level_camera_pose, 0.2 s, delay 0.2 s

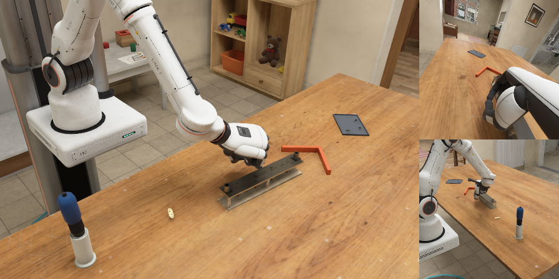R 122 666 913, 8 93 35, 98 -15 16, 0, tips 25 56 155, 26 76 157, 9 62 97, -14 58 86, -31 57 78. Base. Camera 717, 1 55 84, 100 -1 0
R530667478508593535598485516000t500500500i500500500m500500500r500500500l500500500 B500500500

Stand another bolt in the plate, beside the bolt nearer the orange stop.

R533665476514594530599489487001t501502499i500499500l500500501
